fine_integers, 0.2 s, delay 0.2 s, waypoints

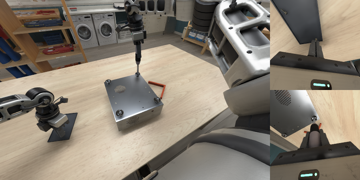R 569 -299 260, -4 -12 -99, 94 -34 0, 31. L 426 189 37, -19 15 -97, -71 -70 3, 2. Base. Head -27 45. Camera 112 -38 501, 63 -33 -71, -46 -89 0
56935,-29868,25990,25079,17507,-1616,3104,42632,18902,3738,-28157,11803,3614,166,0,0,0,-4789,7870

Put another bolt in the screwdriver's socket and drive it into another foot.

55745,-28378,29685,25106,17506,-1610,69,42256,18230,6428,-28640,12562,2999,0,17,2,11,-4727,7870
